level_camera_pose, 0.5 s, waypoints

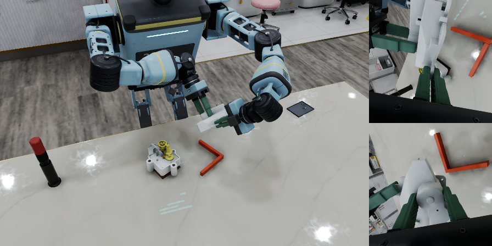R 84 715 856, 43 73 -53, -42 68 60, 43. L 125 697 779, -63 67 39, 44 72 -54, 4. Camera 910, 0 67 75, 100 0 0
R521679464543573447458568560043 L531674445437567539544572446004

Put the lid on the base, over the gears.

R521679464543573447458568560032 L531674445437567539544572446016
